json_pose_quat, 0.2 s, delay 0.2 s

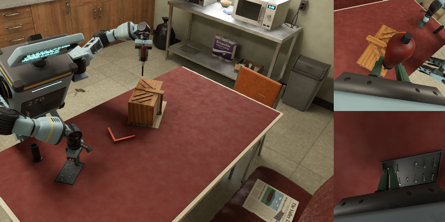R 481 -56 15, 0 -1 -100, 58 -82 1, 5. L 257 620 329, 51 -49 -71, -68 -73 1, 33. Base. Camera 1482 -586 1174, -51 63 -59, 73 68 8
{"right": {"position": [0.481, -0.056, 0.015], "rotation": [0.004, 0.953, 0.304, 0.001], "gripper": 0.005}, "left": {"position": [0.257, 0.620, 0.329], "rotation": [0.143, 0.860, -0.338, 0.355], "gripper": 0.033}, "base": [0.000, 0.000, 0.000]}

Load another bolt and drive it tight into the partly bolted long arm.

{"right": {"position": [0.480, -0.056, 0.014], "rotation": [0.003, 0.952, 0.305, 0.000], "gripper": 0.008}, "left": {"position": [0.263, 0.625, 0.325], "rotation": [0.143, 0.859, -0.338, 0.356], "gripper": 0.023}}
